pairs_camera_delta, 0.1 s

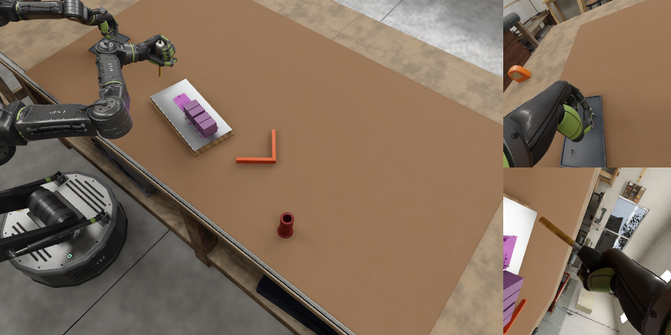R -241 -352 1297, 92 37 14, 24 -82 53, 0, tips 36 65 103, 20 36 70, 6 35 70, -9 31 66, -21 29 63. L -565 -540 1627, 22 59 78, -20 81 -56, 0, tips 18 -40 106, 19 -53 108, 6 -45 63, -10 -42 56, -22 -42 51. Base. Camera 1863, 0 -54 -84

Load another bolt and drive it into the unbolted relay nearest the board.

R: position x=-16 y=-13 z=+18 rotation rx=+6.1 ry=-6.5 rz=+3.9 thumb thumb_x=-2 thumb_y=+5 thumb_z=-2 index index_x=+1 index_y=+7 index_z=-15 middle middle_x=+0 middle_y=+9 middle_z=-12 ring ring_x=-2 ring_y=+10 ring_z=-13 little little_x=+1 little_y=+11 little_z=-13 | L: position x=+10 y=+7 z=-31 rotation rx=-5.0 ry=+5.2 rz=+6.0 grip=+1 thumb thumb_x=+0 thumb_y=-5 thumb_z=-2 index index_x=+0 index_y=+4 index_z=-3 middle middle_x=+0 middle_y=+1 middle_z=+1 ring ring_x=+0 ring_y=-1 ring_z=+0 little little_x=+1 little_y=+1 little_z=+0 | base forward=+0 left=+0 turn_left=+0.0
